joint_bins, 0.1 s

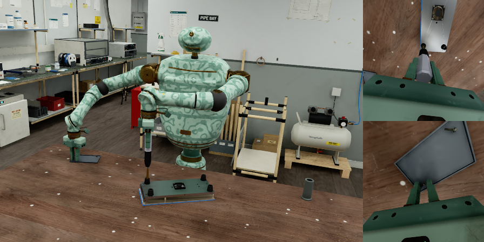R joints 4 72 -24 85 93 -75 25, 336 -555 778, 0 0 -100, 4 100 0, 18. L joints 89 -4 -85 68 118 -113 40, 484 -74 990, 0 1 -100, 93 36 0, 29. Torso joints 351. Base. Camera 1757 454 1515, -92 -27 -29, -30 95 5

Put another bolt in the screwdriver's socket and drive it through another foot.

128 127 128 127 127 128 127 42 128 128 128 128 128 128 128 45 128 128 128 128
